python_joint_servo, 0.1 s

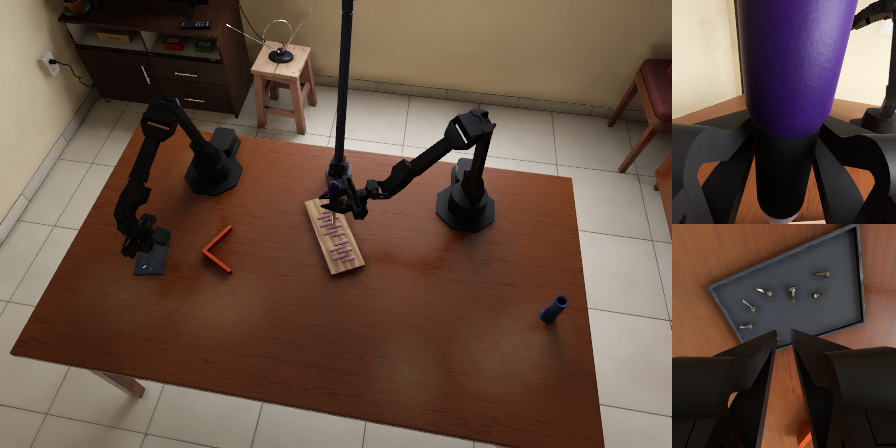R joints -12 15 103 2 63 -97, 450 -547 62, 0 3 -100, -100 10 1, 12. L joints 65 6 126 -1 -43 1, 276 2 220, 41 -91 1, -91 -41 0, 29. Camera 1114 200 1395, -54 -10 -83, -18 98 -1
right.servo_j([-0.208, 0.254, 1.795, 0.028, 1.101, -1.693])
right.gripper.move(0.012)
left.servo_j([1.131, 0.104, 2.207, -0.023, -0.750, 0.015])
left.gripper.move(0.029)

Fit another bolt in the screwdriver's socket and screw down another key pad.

right.servo_j([-0.251, 0.257, 1.847, 0.005, 1.042, -1.800])
left.gripper.move(0.019)
